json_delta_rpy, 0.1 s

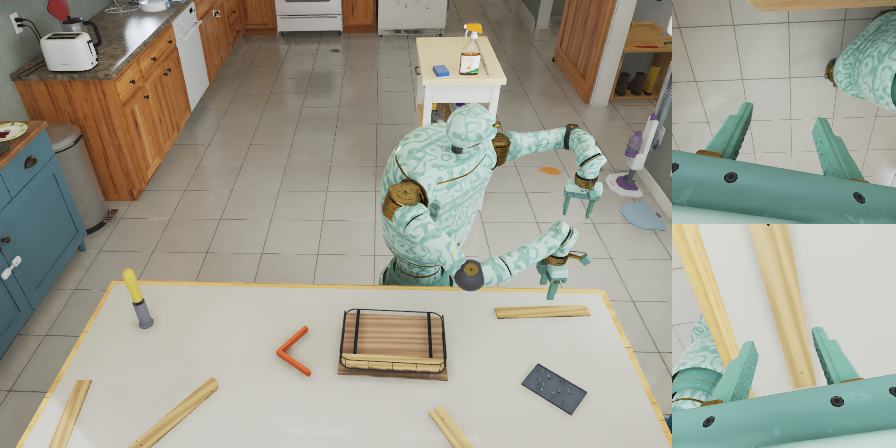R 527 -13 100, 0 0 -100, 76 -66 0, 57. L 429 302 182, 0 0 -100, -87 -49 -1, 62. Base. Camera 1038 -1284 1305, -61 51 -60, 66 75 -4

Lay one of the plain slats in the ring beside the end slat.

{"right": {"position": {"x": 0.4, "y": -1.9, "z": -13.0}}}
